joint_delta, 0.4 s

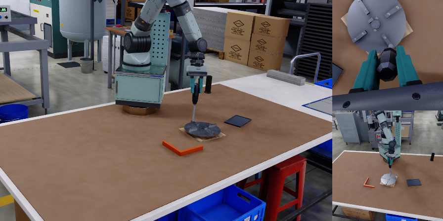R joints -36 29 37 133 -70 33 -62, 194 304 200, 27 6 -96, 23 -97 0, 29. Camera 1976 261 739, -94 -5 -35, -8 99 7

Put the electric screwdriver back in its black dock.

R551505562497503531491471
